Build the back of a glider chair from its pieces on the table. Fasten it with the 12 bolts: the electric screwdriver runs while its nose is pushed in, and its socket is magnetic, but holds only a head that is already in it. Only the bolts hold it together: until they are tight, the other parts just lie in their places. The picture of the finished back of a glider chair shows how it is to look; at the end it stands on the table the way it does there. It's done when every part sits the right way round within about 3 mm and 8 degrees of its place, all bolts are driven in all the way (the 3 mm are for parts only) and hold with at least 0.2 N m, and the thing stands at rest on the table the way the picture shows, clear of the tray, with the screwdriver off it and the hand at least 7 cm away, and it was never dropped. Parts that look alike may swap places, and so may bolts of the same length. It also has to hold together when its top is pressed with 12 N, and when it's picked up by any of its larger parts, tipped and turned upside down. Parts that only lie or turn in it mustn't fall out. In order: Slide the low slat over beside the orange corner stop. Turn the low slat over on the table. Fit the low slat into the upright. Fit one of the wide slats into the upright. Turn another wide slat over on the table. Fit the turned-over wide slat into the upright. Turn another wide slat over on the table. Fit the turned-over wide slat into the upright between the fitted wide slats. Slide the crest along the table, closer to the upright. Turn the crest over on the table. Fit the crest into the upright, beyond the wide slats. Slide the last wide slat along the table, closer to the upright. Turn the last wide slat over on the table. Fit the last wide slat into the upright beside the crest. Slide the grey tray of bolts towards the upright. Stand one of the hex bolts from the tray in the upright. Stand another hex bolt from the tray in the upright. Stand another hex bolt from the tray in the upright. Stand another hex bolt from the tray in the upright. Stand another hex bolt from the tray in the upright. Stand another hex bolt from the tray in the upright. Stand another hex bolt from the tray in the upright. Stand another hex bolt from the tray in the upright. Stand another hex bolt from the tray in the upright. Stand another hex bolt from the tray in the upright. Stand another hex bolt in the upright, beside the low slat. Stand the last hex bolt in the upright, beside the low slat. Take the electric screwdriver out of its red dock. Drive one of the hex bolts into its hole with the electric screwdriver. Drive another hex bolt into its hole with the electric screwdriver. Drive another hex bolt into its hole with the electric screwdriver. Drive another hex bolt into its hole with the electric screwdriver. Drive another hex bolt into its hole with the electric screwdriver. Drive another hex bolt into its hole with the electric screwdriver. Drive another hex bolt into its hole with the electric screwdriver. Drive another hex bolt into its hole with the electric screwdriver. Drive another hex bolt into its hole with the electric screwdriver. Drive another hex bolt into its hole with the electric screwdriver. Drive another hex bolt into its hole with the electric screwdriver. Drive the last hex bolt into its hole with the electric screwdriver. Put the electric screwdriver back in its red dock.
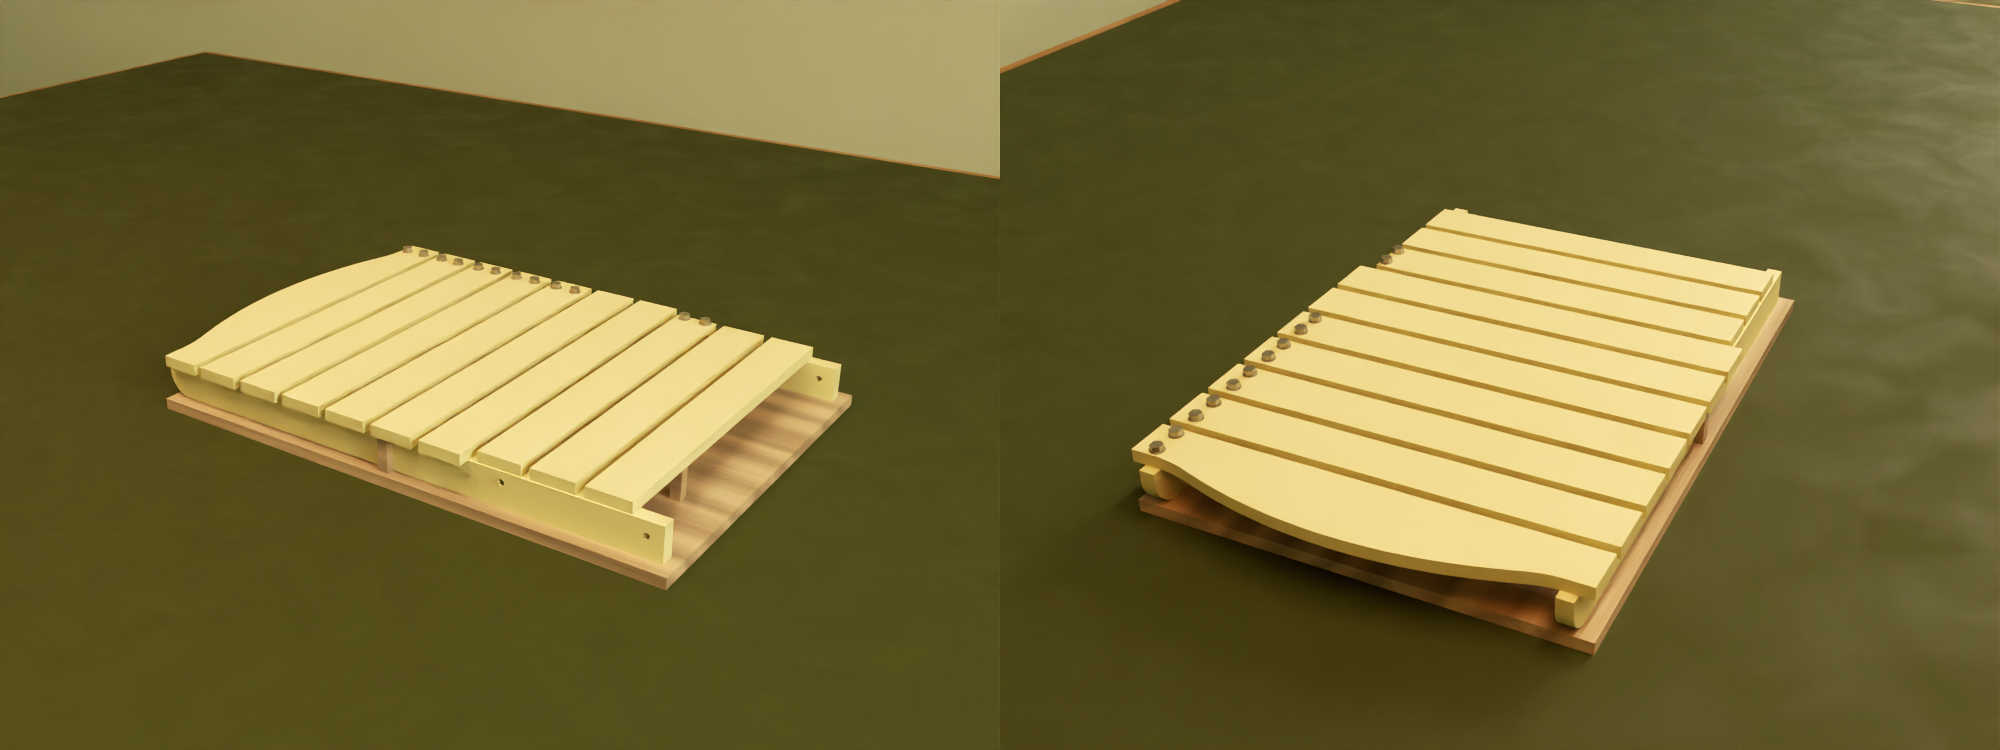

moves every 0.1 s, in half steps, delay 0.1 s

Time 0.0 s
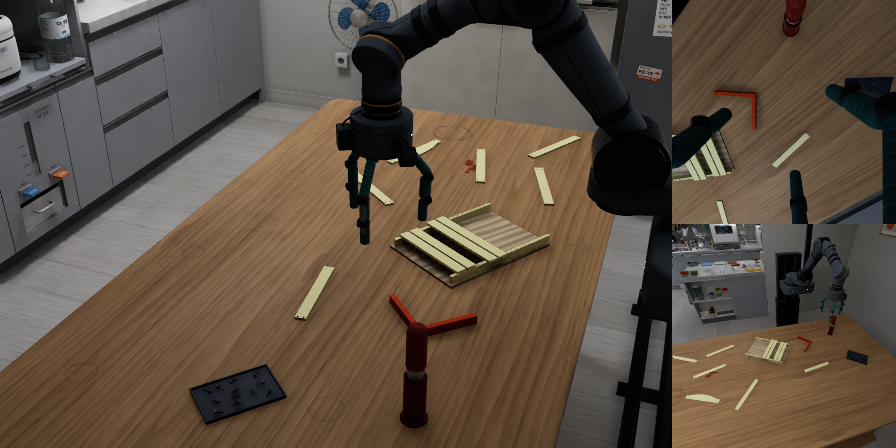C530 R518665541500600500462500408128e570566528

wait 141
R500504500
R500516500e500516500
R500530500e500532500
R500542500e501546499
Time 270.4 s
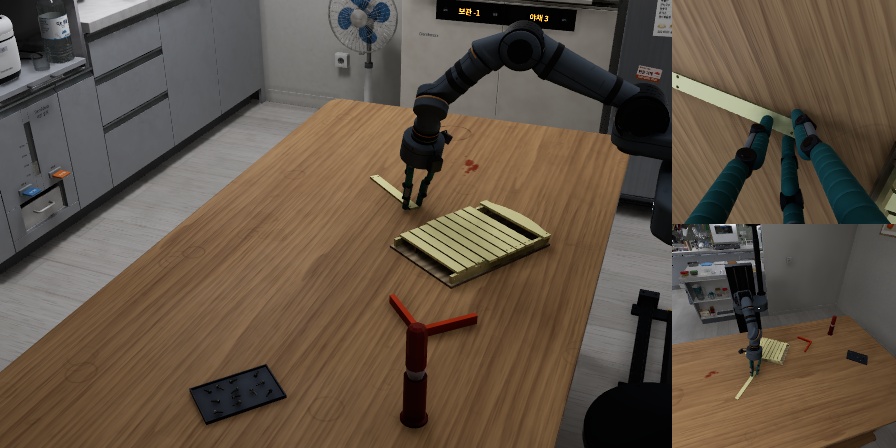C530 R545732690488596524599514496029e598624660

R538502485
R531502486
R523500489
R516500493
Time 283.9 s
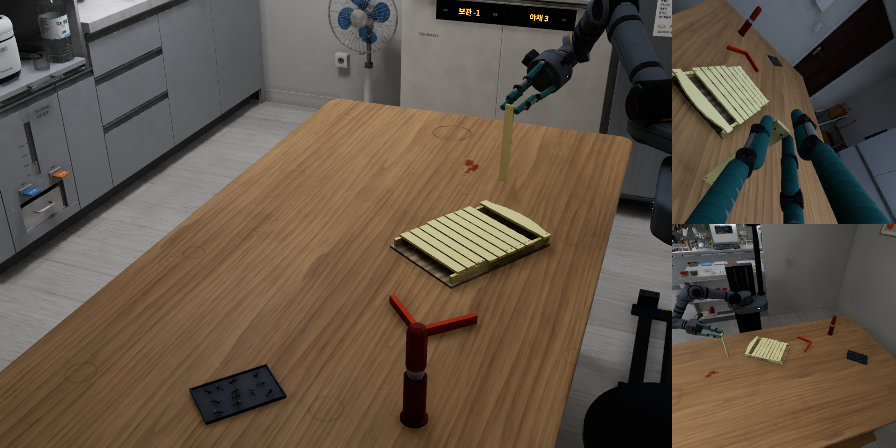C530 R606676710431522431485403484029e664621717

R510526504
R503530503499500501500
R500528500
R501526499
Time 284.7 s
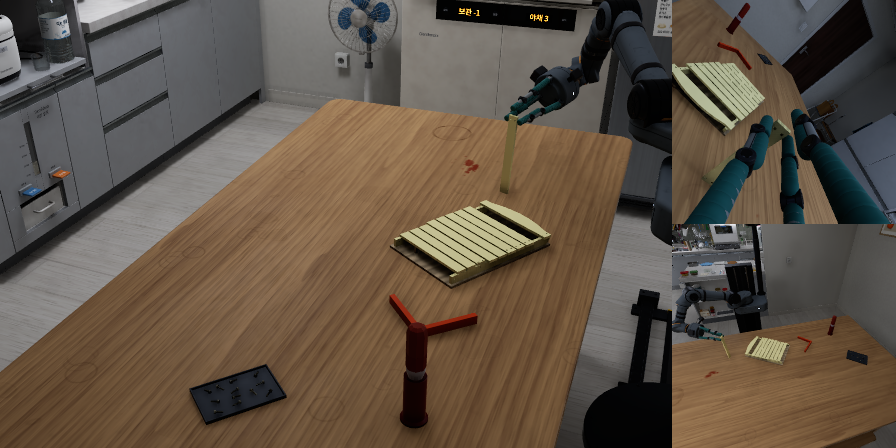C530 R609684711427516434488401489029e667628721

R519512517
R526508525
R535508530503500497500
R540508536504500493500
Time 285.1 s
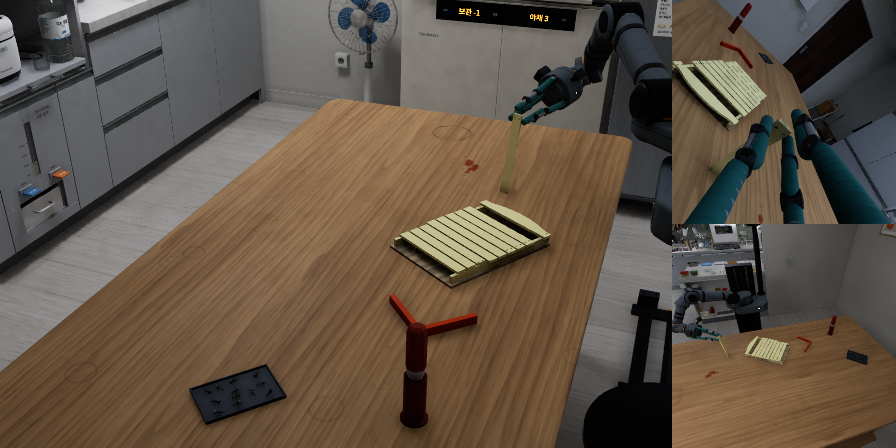C530 R613685715427516434488401489030e670631723

R547510541507500490500
R551510545512500489500
R553516546517500483500
R550522546520500478500
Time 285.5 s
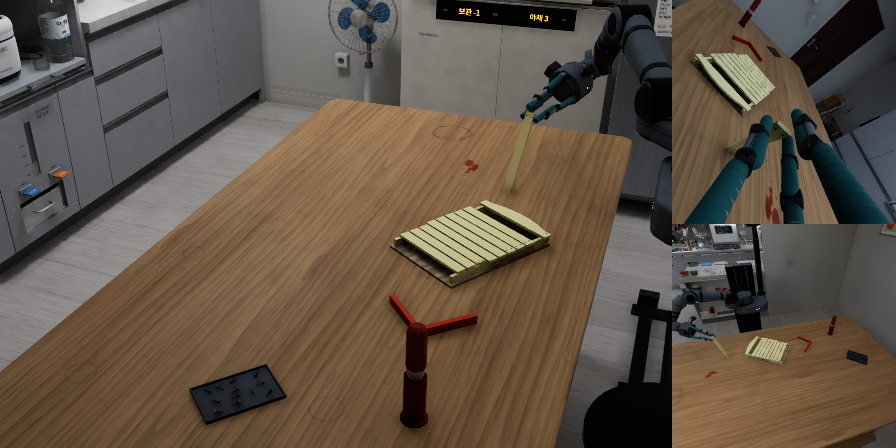C530 R623687723428524435482403484030e677633726

R546528545523500475500
R544534543525500474500
R544542540526502472500
R542550538526502472500
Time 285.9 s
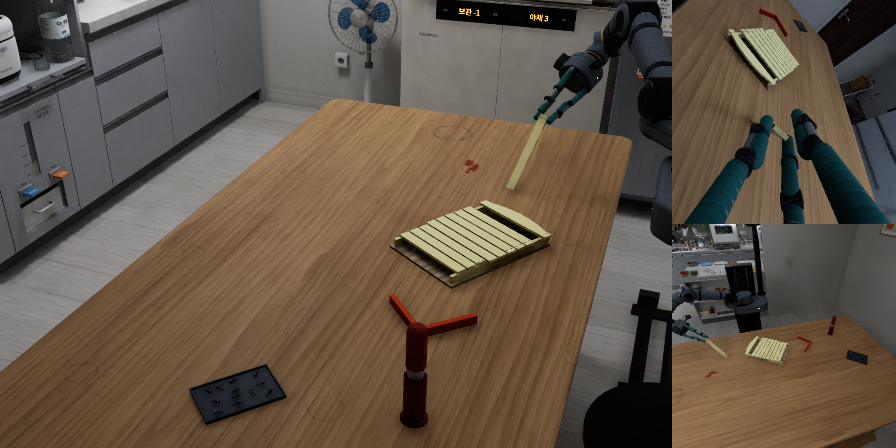C530 R633693733435547440466412468030e681631726

R538554533526500472500
R533556532525500471500
R529558527525500471500e473494481
R525560523525500474500
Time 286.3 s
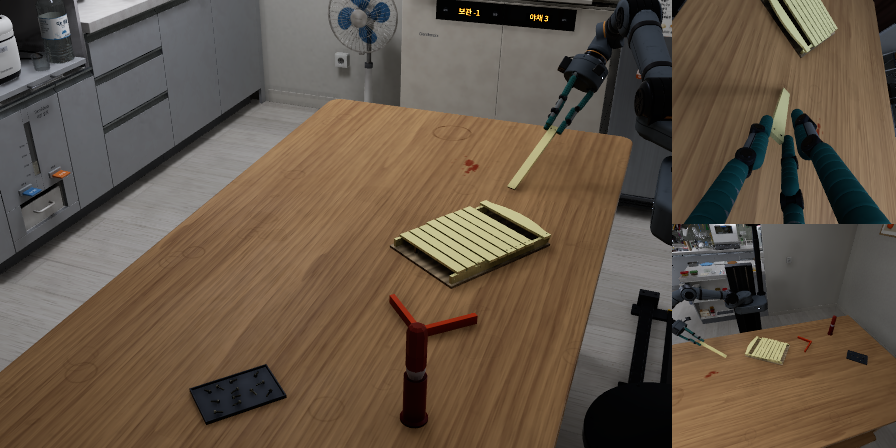C530 R642705741447569451449428454030e679628724

R519560517523500475500
R515556513522500476500
R508546509517500481500
R504536504513500485500
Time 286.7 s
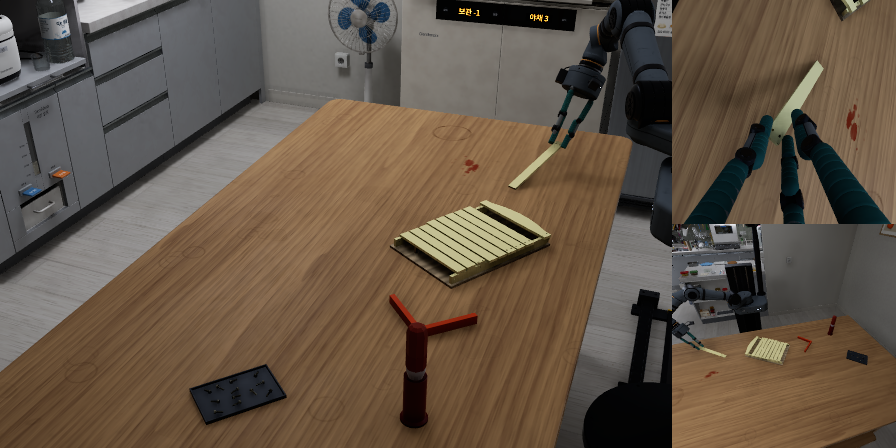C530 R646718745460585464437447443030e673627719

R504530504512500489500
R504526504510500490500
R503522503507500490500
R501522501507500490500
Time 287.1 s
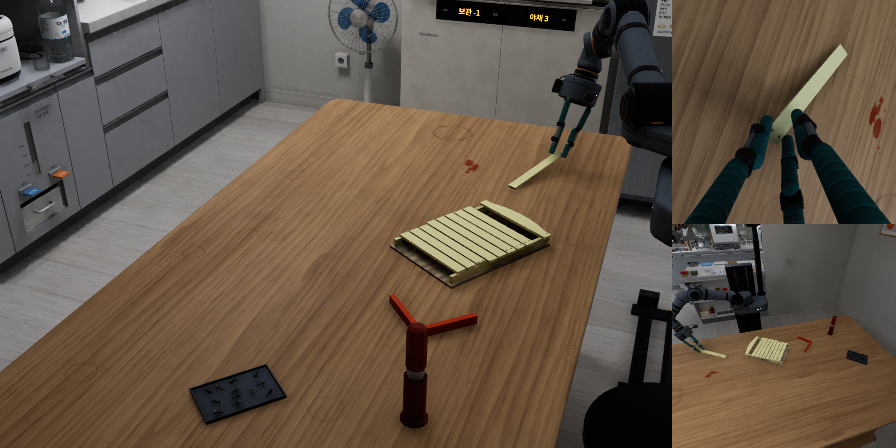C530 R647725746468590472433457439030e669627717

R501522501509500492500
R501522501507498493500
R501520499506500492500
R501518499506500492500
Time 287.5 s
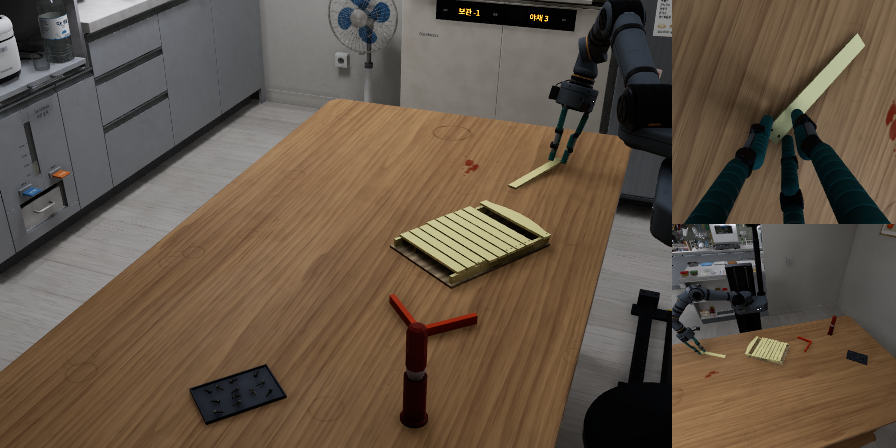C530 R648729746474594476431465437030e666627715

R500512500506500494500
R500508500503500497510
hold
R500504500
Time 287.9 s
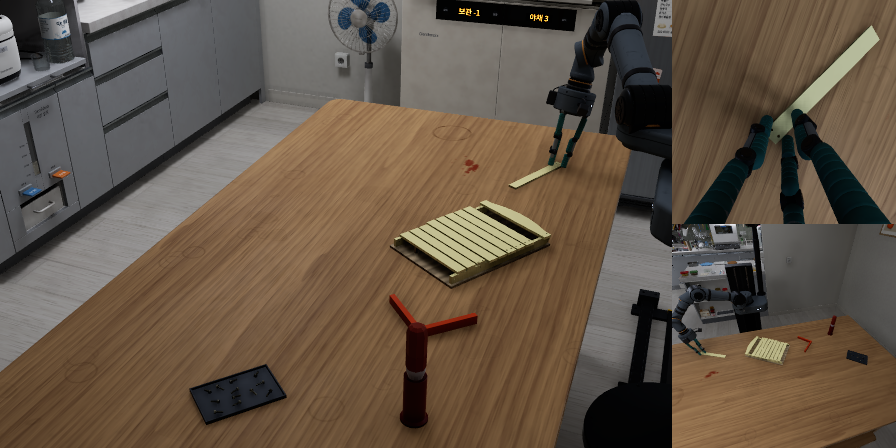C530 R648732746477595480429470436033e664627714

hold
hold
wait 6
R500500500
R500494500
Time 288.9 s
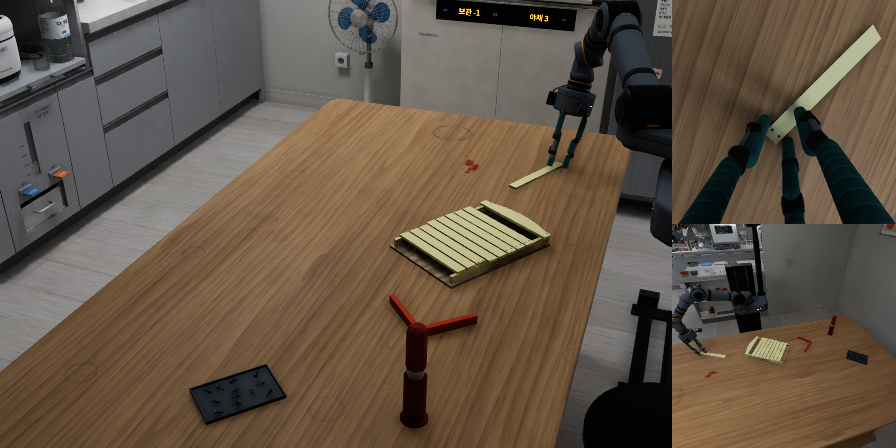C530 R648732746478595480429470436039e664627713

R499486499501496499500
R497480497503492497516
R496480493506484494500
R493480490510476490500
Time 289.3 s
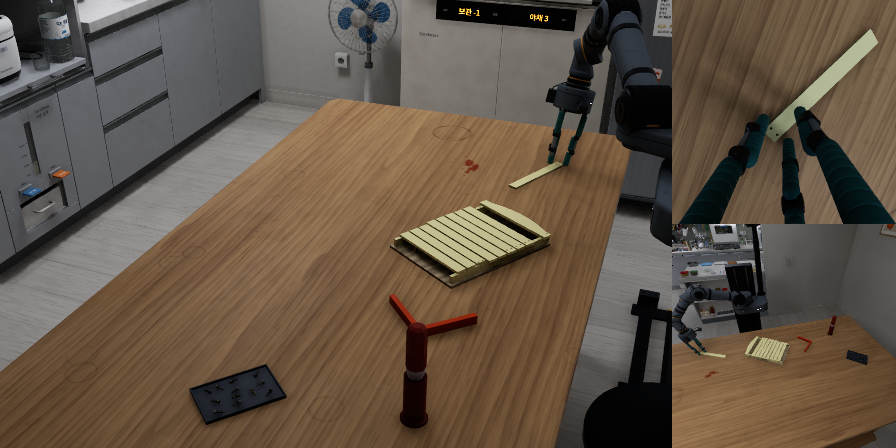C530 R647730746479596480431471434040e663625712

R490480487513472488500
R488480484514470489500
R488482484514468489500
R489482486514468489500
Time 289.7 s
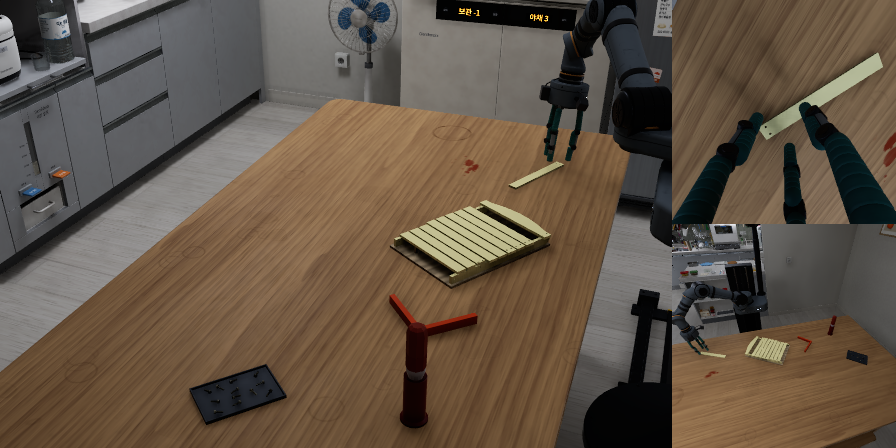C530 R645726743489599486444483419056e657619705

R489482486516470490500
R490484487514472492500
R493488490511478495500
R496492496507486496500
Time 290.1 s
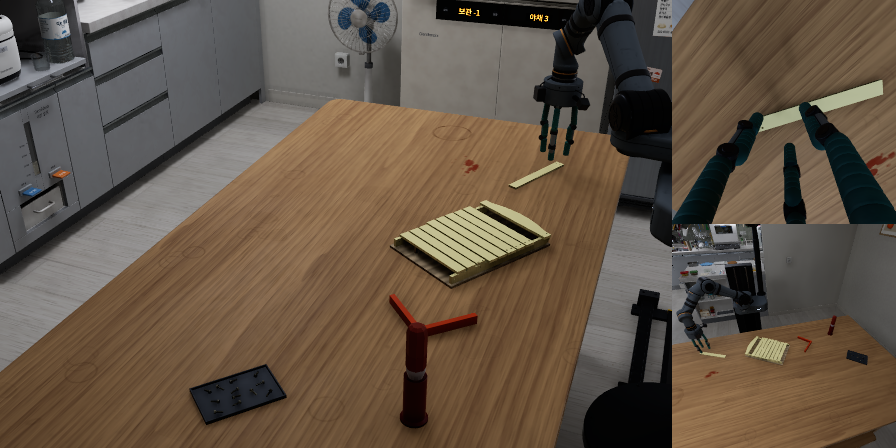C530 R643722740498600497463496407056e651612696

R497496497503492497500
hold
hold
hold
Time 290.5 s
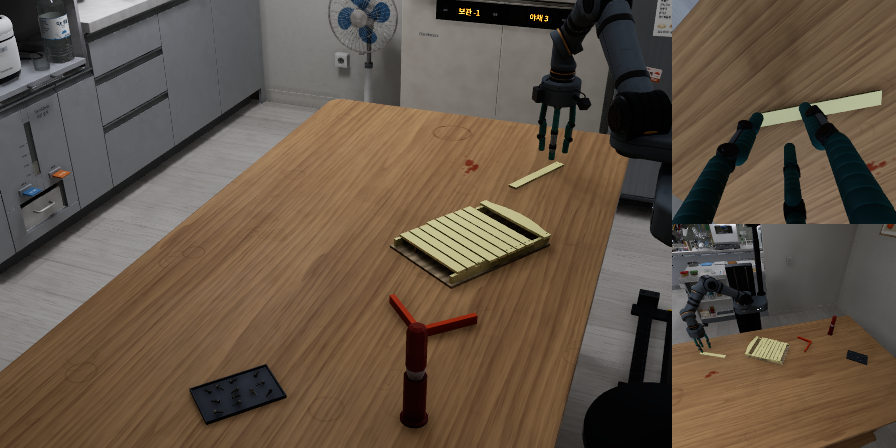C530 R643721739500600500470500405056e650610693

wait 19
R499506499
R496516496500502500500
R493526493
R492536494500502500500
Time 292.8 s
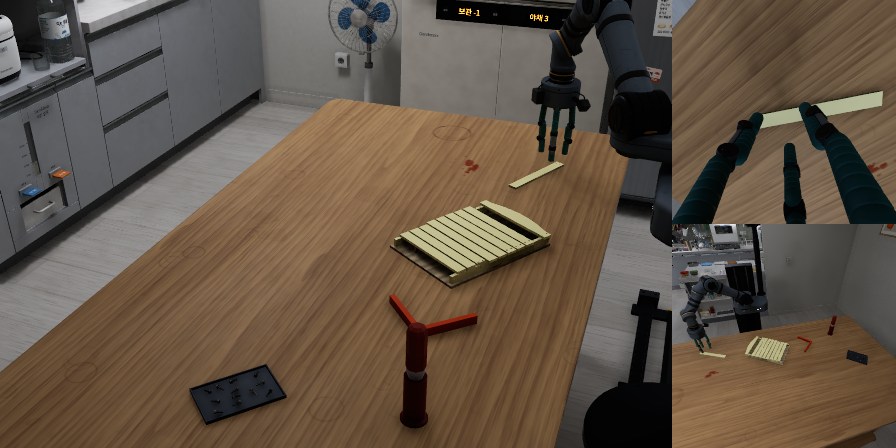C530 R642722739500600500469500405056e649611694

R492540494
R494536497
R496528499
R499520499
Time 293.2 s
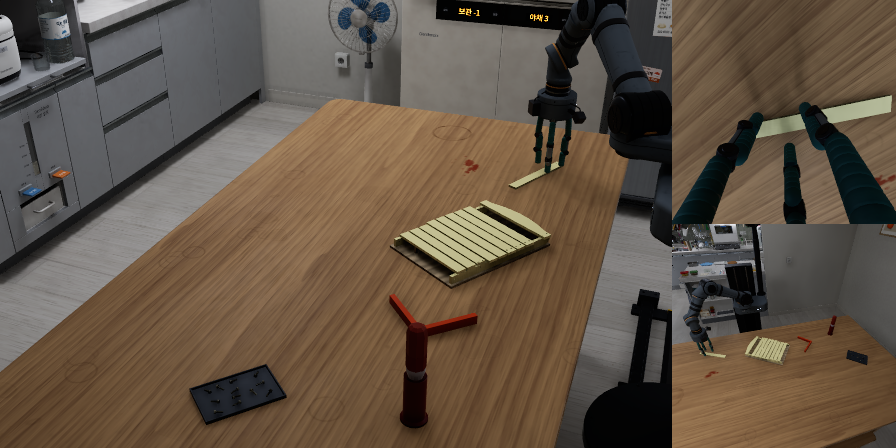C530 R641730738500600500468500405056e648615696

R500512500
R500506500
hold
hold
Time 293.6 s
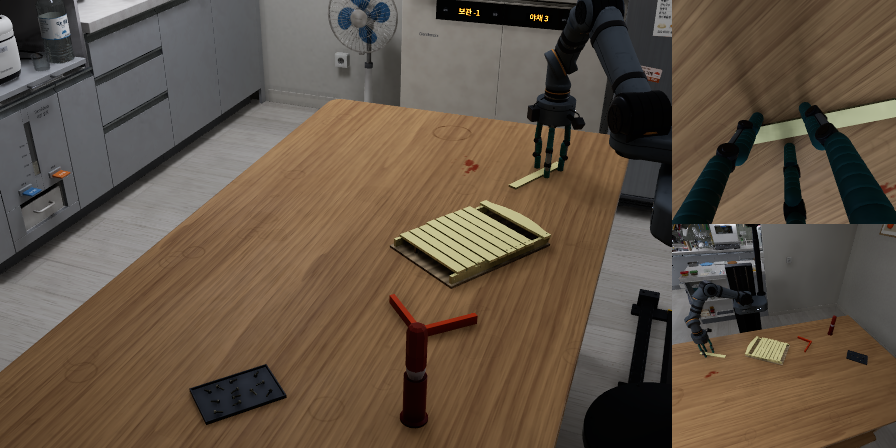C530 R640733738500600500468500405056e647617697

R500500500500500500475
hold
hold
hold
hold
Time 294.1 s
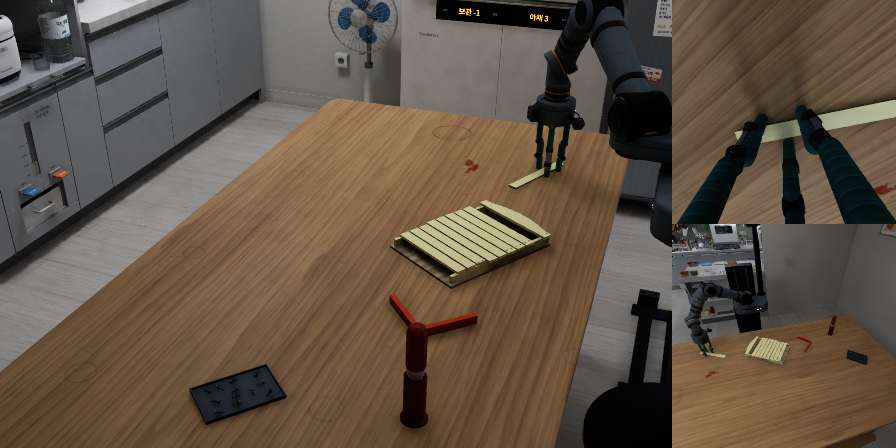C530 R640733738500600500468500405039e647617697

hold
hold
hold
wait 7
R500496500
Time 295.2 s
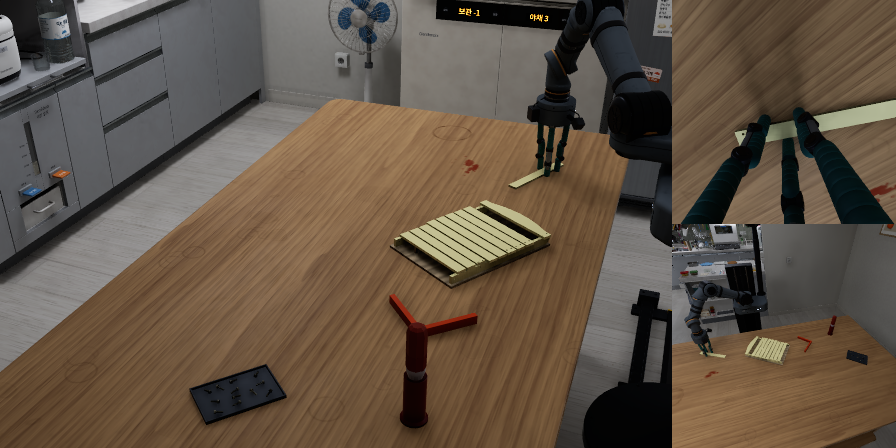C530 R640733738500600500468500405035e647617697

R500492500
R500484500
R500478500
R500474500
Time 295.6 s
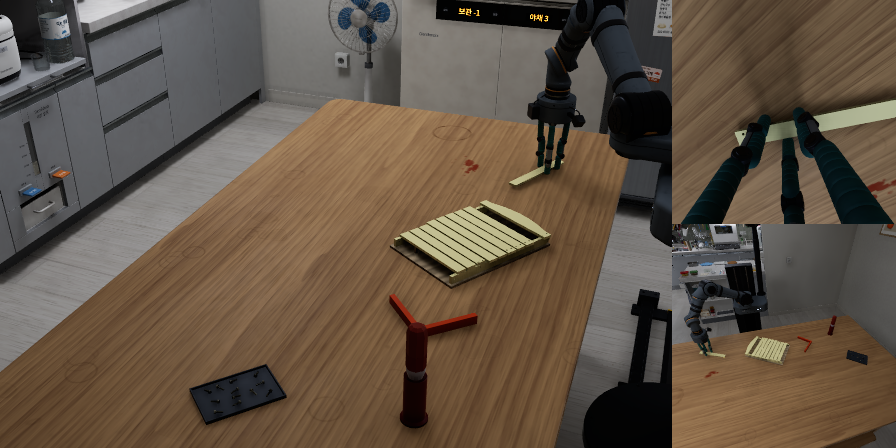C530 R640731738500600500468500405035e647616696

R501474499
R500478500
R500486500
hold
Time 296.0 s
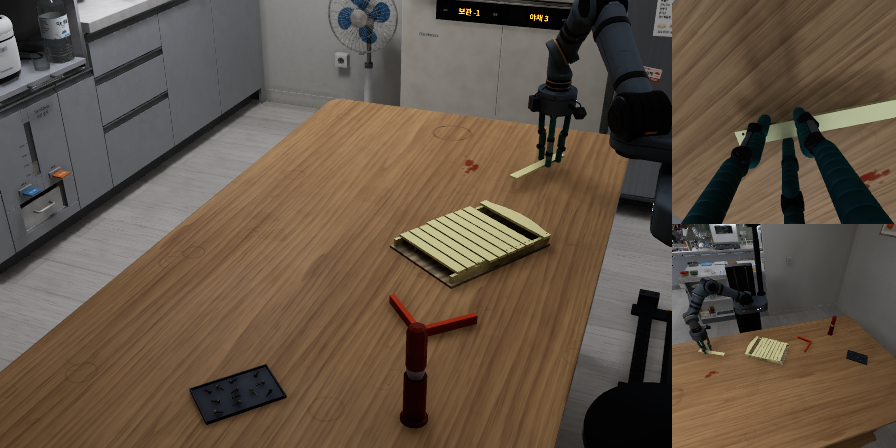C530 R640726738500600500468500405035e648613694

hold
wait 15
R499498499500502500500
R497490491500506500500
R493478481500510500500
